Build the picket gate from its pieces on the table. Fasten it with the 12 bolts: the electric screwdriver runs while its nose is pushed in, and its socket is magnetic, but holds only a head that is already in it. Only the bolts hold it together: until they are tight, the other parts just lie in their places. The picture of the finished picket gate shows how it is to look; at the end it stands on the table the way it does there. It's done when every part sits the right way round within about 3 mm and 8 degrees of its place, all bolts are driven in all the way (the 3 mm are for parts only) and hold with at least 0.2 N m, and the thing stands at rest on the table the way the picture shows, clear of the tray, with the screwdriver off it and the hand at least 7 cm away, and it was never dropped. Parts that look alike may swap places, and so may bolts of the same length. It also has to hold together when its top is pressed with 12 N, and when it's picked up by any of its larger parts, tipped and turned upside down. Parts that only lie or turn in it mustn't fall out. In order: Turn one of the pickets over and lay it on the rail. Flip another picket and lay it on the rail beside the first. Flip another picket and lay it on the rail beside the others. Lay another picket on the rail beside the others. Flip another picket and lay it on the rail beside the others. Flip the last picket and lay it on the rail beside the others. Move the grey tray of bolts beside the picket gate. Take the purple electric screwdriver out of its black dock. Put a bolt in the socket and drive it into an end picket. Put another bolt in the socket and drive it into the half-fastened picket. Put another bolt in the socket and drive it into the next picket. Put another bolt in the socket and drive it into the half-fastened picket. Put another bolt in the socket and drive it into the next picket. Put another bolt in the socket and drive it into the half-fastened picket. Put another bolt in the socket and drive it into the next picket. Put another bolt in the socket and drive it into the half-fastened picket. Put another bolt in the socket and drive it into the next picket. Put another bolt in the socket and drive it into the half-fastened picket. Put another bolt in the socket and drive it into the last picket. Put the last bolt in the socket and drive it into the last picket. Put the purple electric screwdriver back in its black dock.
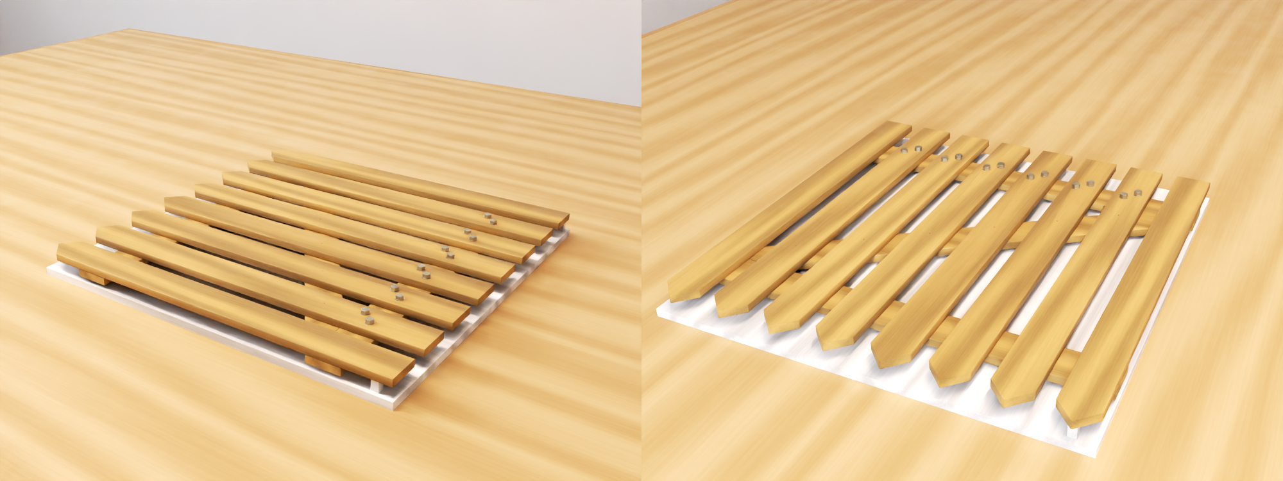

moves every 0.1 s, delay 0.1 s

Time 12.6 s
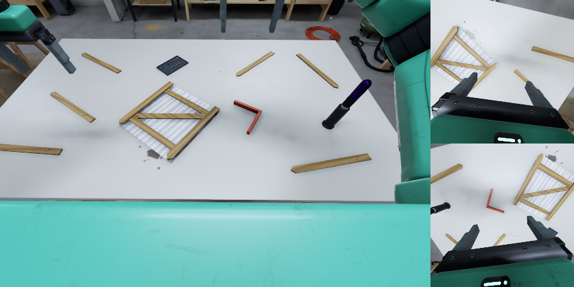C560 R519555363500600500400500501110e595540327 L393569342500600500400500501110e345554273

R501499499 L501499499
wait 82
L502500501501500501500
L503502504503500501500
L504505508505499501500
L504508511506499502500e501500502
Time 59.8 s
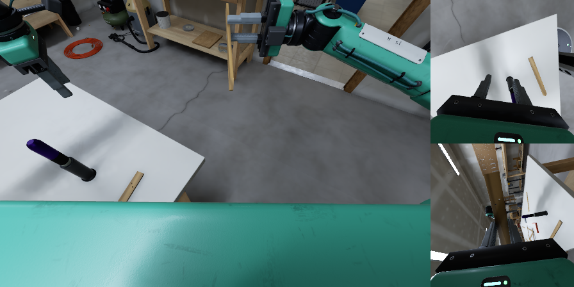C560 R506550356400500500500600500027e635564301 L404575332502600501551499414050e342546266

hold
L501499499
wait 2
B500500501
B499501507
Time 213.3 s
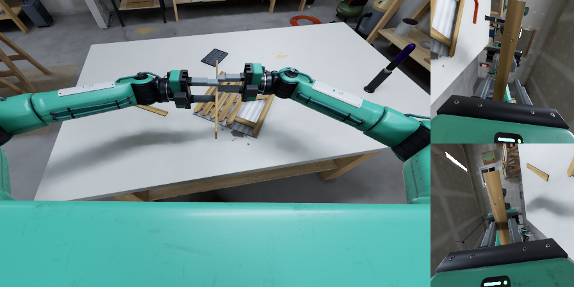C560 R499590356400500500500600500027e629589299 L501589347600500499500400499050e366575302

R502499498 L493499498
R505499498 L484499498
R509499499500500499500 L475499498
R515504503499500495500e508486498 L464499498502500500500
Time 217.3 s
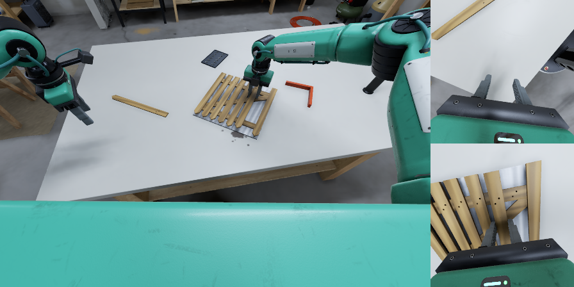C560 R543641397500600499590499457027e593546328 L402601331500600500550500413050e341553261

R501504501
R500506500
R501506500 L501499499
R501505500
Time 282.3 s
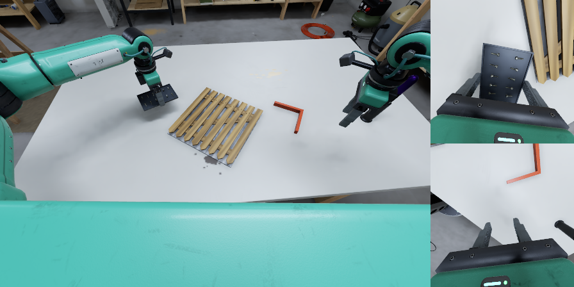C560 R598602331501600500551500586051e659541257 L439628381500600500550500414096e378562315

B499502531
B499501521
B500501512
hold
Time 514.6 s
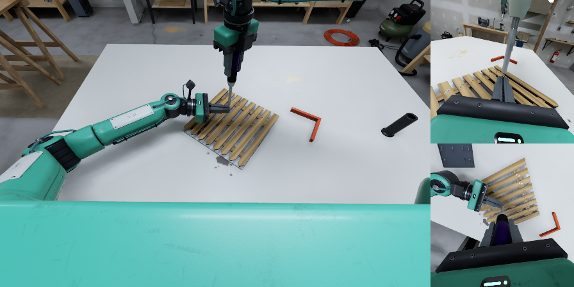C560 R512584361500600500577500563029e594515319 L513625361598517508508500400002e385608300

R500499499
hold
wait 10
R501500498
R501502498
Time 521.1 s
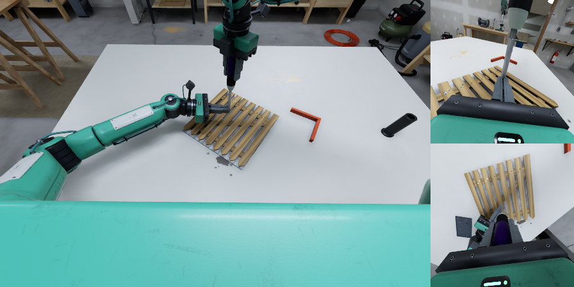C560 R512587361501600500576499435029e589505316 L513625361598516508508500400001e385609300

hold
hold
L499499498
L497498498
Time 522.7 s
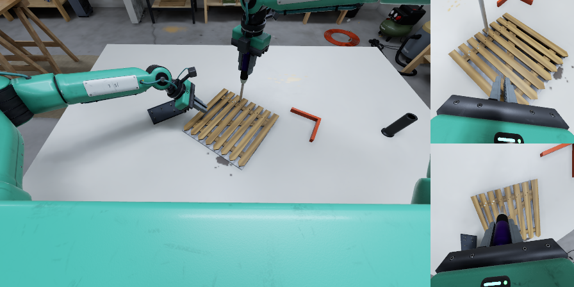C560 R527599383500600500576500435029e591517321 L488632367562579505496510401008e378567314

R504504503 L465509514506519529500
L465510514505521527500
L466510514504523525500e525485514
L468509514502526521500
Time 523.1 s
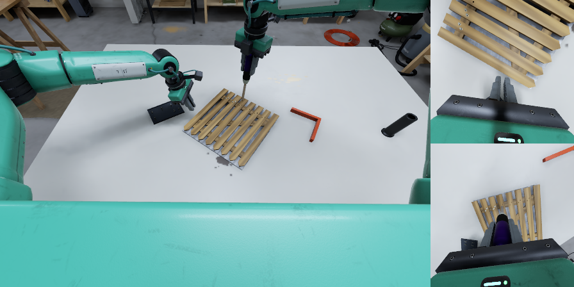C560 R529602387500600500576500435029e592520322 L473636373525597503467511406008e386557320

L469507514501529516500
L470508512500532510500
L472506513501532505500
L475507511500530502500
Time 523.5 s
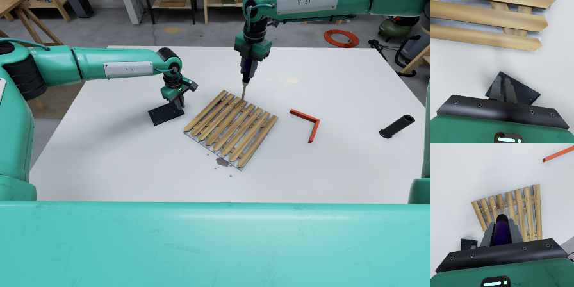C560 R529605386500600500576500435029e591521322 L460642380501600500431501427008e391556323

L480506509500526500500
L486504507500518500500
L491502504500510500500
L497500501500505500500
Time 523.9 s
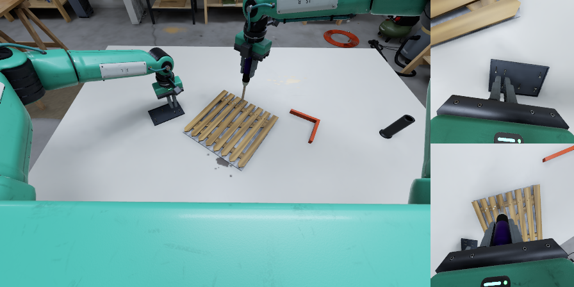C560 R529604386500600500576500435029e592521322 L451645384500600500410500457008e389558321

hold
hold
hold
hold
hold
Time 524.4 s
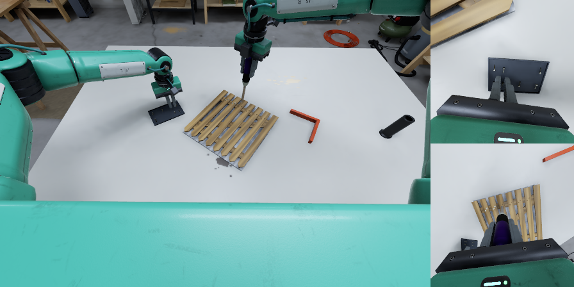C560 R529604386500600500576500435029e591521322 L450645385500600500408500461008e389559321

hold
hold
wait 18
R500500499 L500500498500499500500
R501504499 L501504497
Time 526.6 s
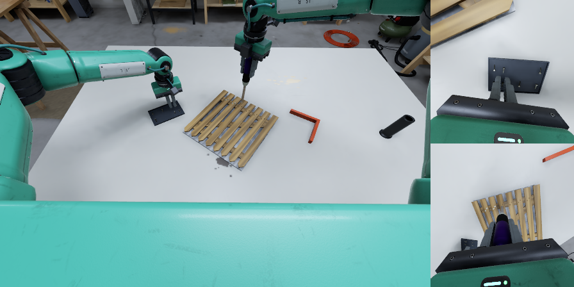C560 R529604386500600500576500435029e591521322 L450645385500600500408500461008e389559321

R501507499 L501508496501498500500
R502510499 L502511495501498500500
R502510499 L502511495500498500500
R501507499 L501509496
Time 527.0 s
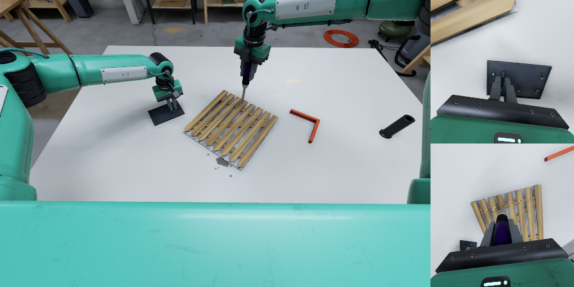C560 R529608387500600500576500435029e591523323 L450649383500600501409500459008e389560321

R500503499 L500506498
R500501498 L500504499
L500502499
hold
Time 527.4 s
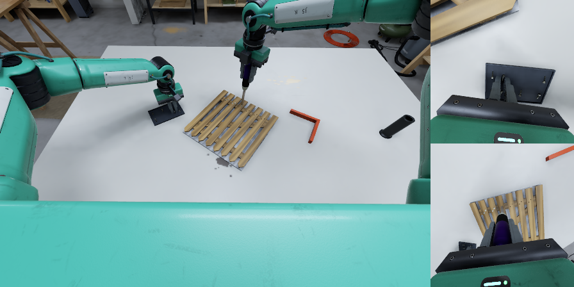C560 R529610387500600501576500435029e591524324 L451652383500600500409500458008e389562321

R500500499
hold
hold
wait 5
L500499499500500500503
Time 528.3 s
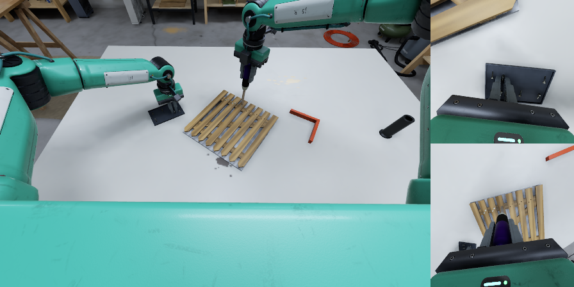C560 R529610387501600500576500435029e591524324 L450652383500600500409500458008e389562321

L500499499500500500503
L500499499500500500496
R500499498
L500499499500500500495
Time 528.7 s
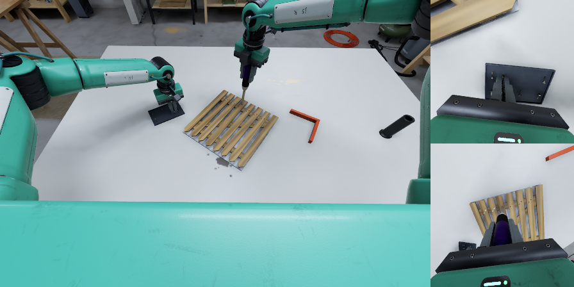C560 R529610387501600500576500435029e591524324 L450652383500600500409500458004e389562321

hold
R500498498
hold
R500498498
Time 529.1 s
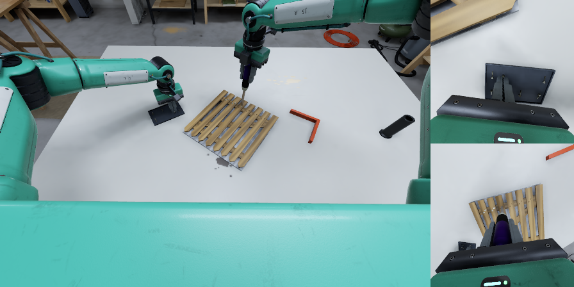C560 R529610386500600500576500435029e591524323 L450652383500600500409500458002e389562321

L500496499
L500492499
L500487499
L501484499
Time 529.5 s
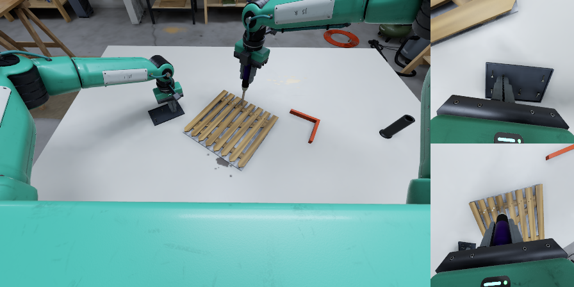C560 R529611386500600500576500435029e592524323 L450651383500600500409500458002e389561321

L501486499
L501492499
hold
hold
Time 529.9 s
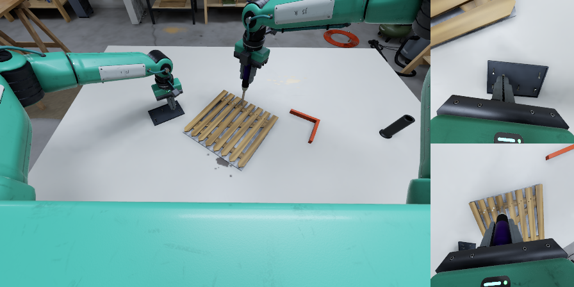C560 R529611386500600500576500435029e592524323 L450646383500600500409500458002e388559321

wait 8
L502499498501499499500
R501499499 L506498497501496496500
R502499498 L515498494500492490500
R503500498 L525497491500488484500
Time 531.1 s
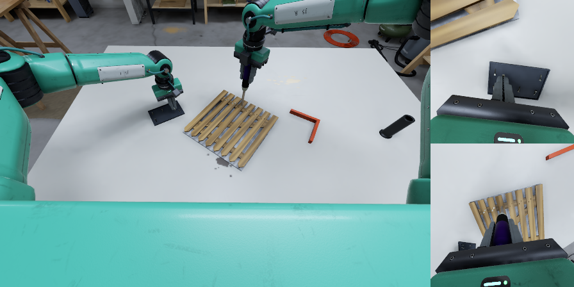C560 R529611386500600500576500435029e592524323 L452646382504600501411504454002e387559320

L532497489499484479500
L537495487497481476500
R500499499 L540495486495479475500e490519491
R500501499 L544495484493478475500
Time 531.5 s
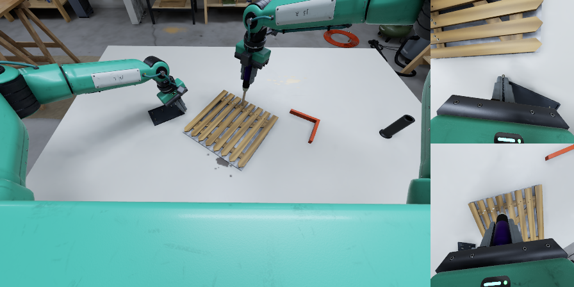C560 R530611386500600500576500435029e592524323 L466645378534594503429527434002e382565317

L547494483490477477500
R500501499 L548495481487477478500
L549495481485477481500
L549495481483478485500e513512506
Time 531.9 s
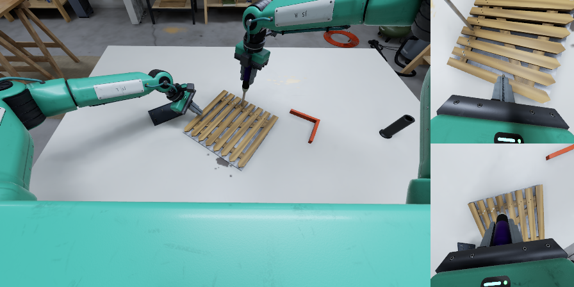C560 R530612386500600500576500435029e592524324 L485643371561579505466532412002e380573314

L548495481482479489500
R501499498 L547497481482480493500
L539499483484483496500
L530501487488487498500
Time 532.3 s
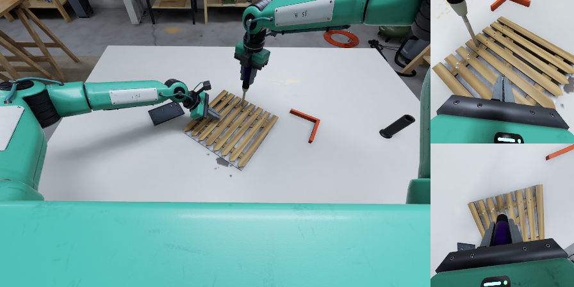C560 R530612386500600500576500435029e592524324 L505642364570571505497510401002e387575318

R500499499 L518503492492491499500
L508504495
L502504498
hold
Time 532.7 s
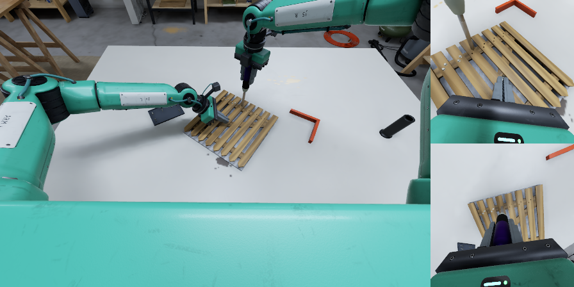C560 R530612386500600500576500435029e592524324 L512643361570571506508500400002e392575321

hold
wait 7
R500500499 L500500498
R500501499 L500502498
R500503499 L500504499
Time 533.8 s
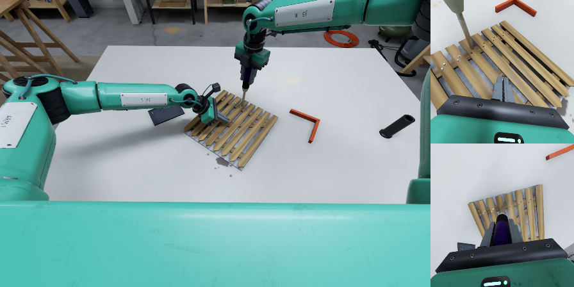C560 R530612386500600500576500435029e592524324 L512644361570571506508500400002e393575321

R501505499 L500505500
R501505499 L500504499
R501505499 L500503499
R501505498 L500502499
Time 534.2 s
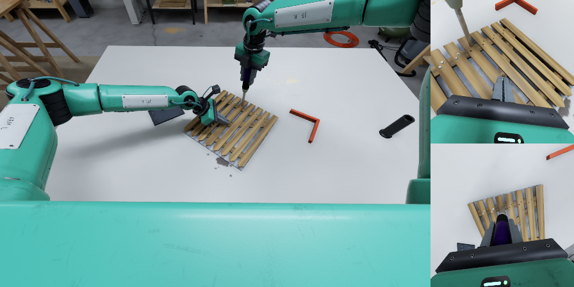C560 R530613386500600500576500435029e592525324 L512646361570571506508500400002e393577321

R500505498 L500503499
R500505499
R501505499
hold
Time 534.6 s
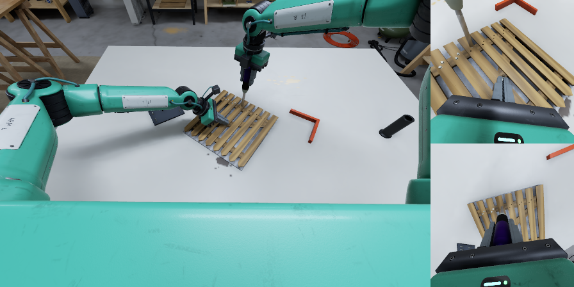C560 R530613386501600501576500435029e592525325 L512646362571570506508501400002e393577321

hold
hold
hold
R500505499
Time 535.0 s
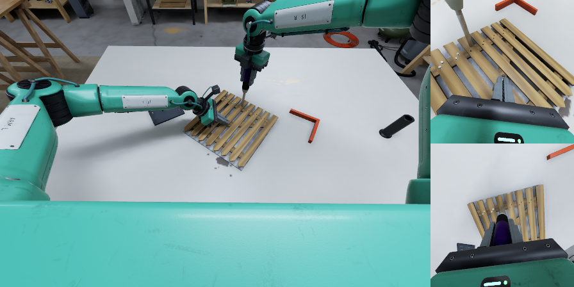C560 R530613386500600501576500435029e592525324 L512646362571570506508501400002e393577321

hold
hold
hold
hold
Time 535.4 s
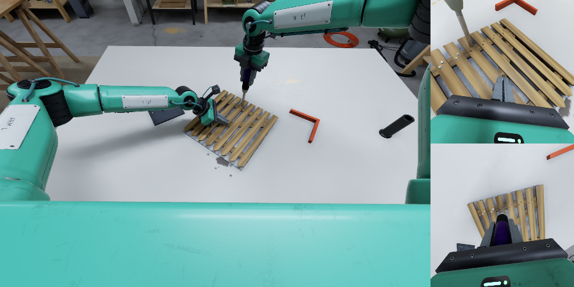C560 R530613386501600501576500435029e592525325 L512646362571570506508501400002e393577321

R500505499
hold
hold
hold
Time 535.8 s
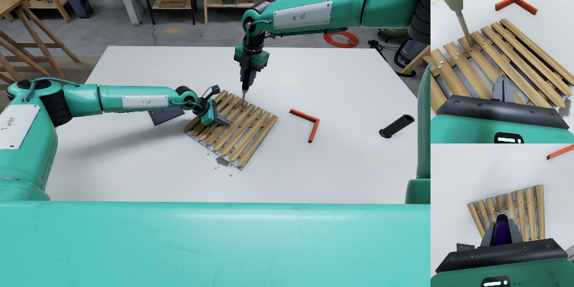C560 R530613386501600501576500435029e591525325 L512646362571570506508501400002e393577321

hold
hold
hold
R500505499
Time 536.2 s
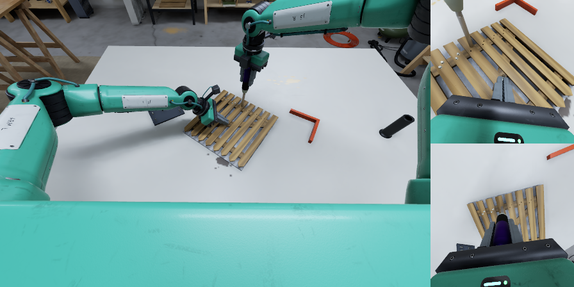C560 R530614386501600501576500435029e591526325 L512646362571570506508501400002e393577321

hold
R501505499
R501505499
hold
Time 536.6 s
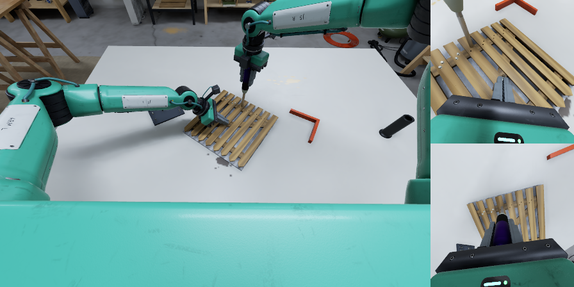C560 R530614386501600501576500435029e591526325 L512646362571570506508501400002e393577321

hold
R501506499
hold
hold
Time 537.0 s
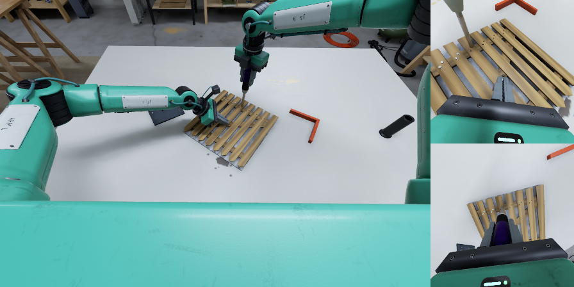C560 R530614386501600501576500435029e592526325 L512646362571570506508501400002e393577321

hold
hold
R500505499
hold
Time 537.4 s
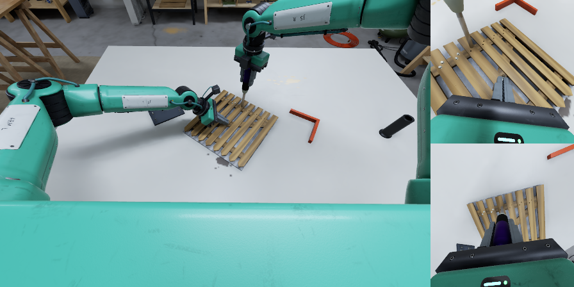C560 R530614387500600501576500435029e592526325 L512646362571570506508501400002e393577321

hold
R501505499
hold
R501505499
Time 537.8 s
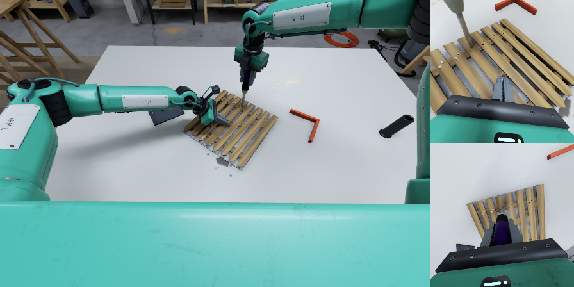C560 R530614386501600500576500435029e591526325 L512646362571570506508501400002e393577321

hold
hold
hold
hold
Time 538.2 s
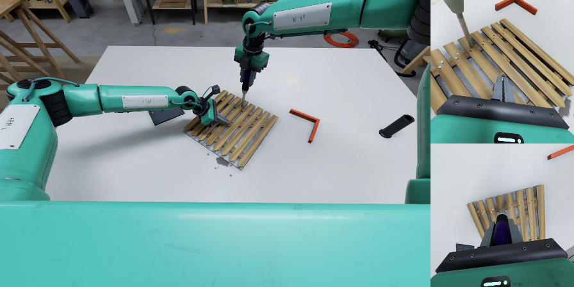C560 R530614387501600501577500436029e592526325 L512646362571570506508501400002e393577321

hold
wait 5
R500504499500499500500
R500503498500498500500
R501501498500497500500
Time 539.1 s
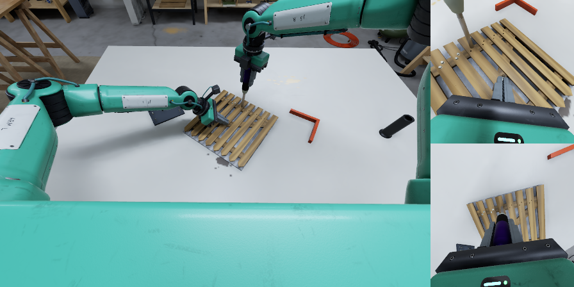C560 R530614386501600501576500435029e592526325 L512646362571570506508501400002e393577321

R501498498499496500500
R501497499499496500500
R500496499499497500500
R500493499
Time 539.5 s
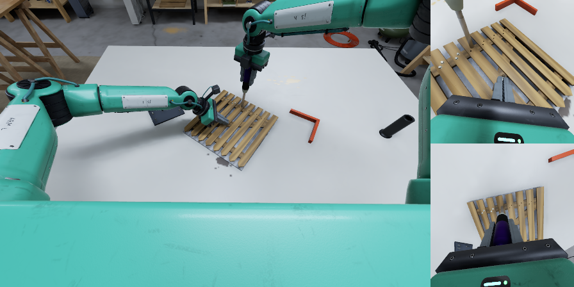C560 R530613386501600501579500439029e592526324 L512646362571570506508500400002e393577321

R500489498
R500485498 L500503499
R500486499
R500490500
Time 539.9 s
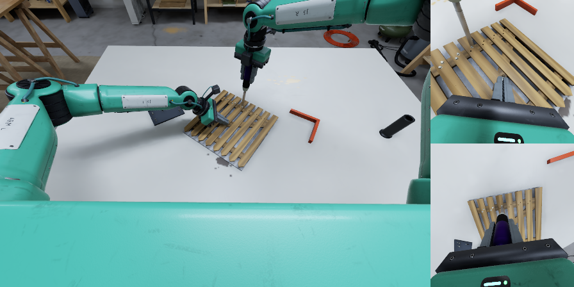C560 R530610386500600500580500440029e592524324 L512646361571570506508500400002e393577321

hold
hold
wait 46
R500498499500499500500
R499496497500496500500 L500500499
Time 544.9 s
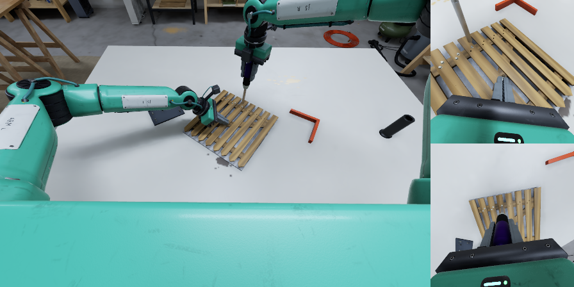C560 R530608386500600500580500440029e592523323 L512646361571570506508500400002e393577321

R496492494500492500500 L500497499500500499500
R493486488500484500500 L502489499500500493500
R489480483501476500500 L503480498501500487500
R486476479501471500500e501489496 L503473498502500479500
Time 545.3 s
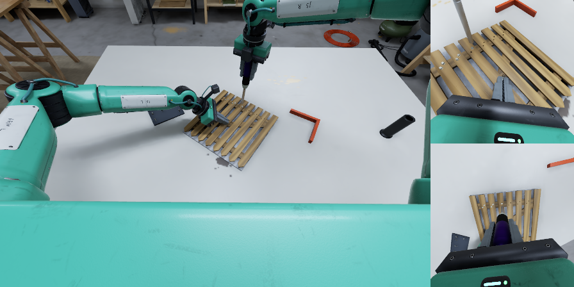C560 R528605383500600500587499451029e593522322 L512644361573568506508500400002e392578319

R485476476500467500500 L503469498502500472500
R484474475499465500500 L501470499502499470500
R486474475499465500500 L500473499503499472500
R485473475500464500500 L500480499502499478500
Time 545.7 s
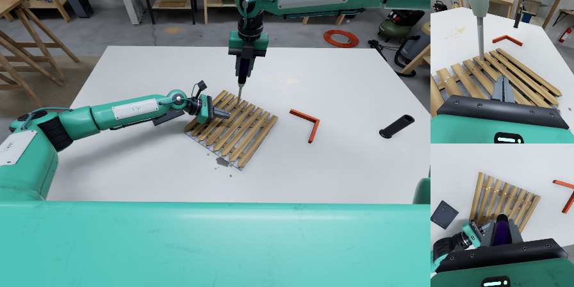C560 R522596375500600500600500495029e595517320 L513633361592539507508500400002e385596308

R484474476500465500500 L500487498501500485500
R484477478500468500500e496494499 L501493499501500492500
R486483481500471500500 L501497499
R490492486500478500500
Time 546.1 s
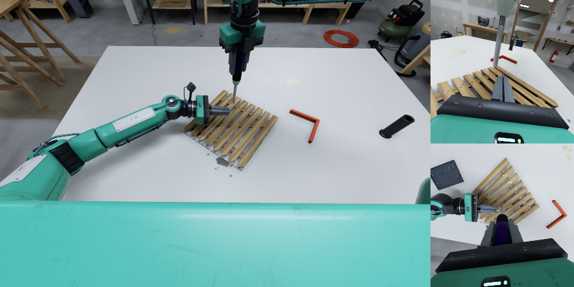C560 R516586365500600501590499544029e595514319 L513627361598517508508500400002e386611299

R494500490499487500500
R497505494499494501500
R499505498
R500503499
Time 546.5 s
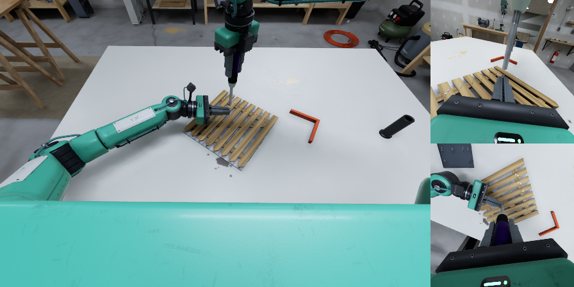C560 R513585361500600500577500563029e595515319 L513627361598516508508500400002e386612298

hold
hold
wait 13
R501500499
R501502498
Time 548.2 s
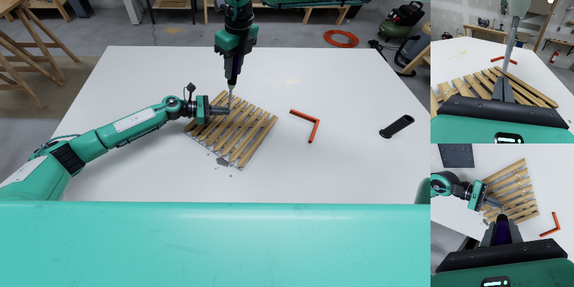C560 R512586361499600500577500563029e595515319 L513627361598516508508500400002e386612298

R501504498
R501505498
R501504499
R501502499
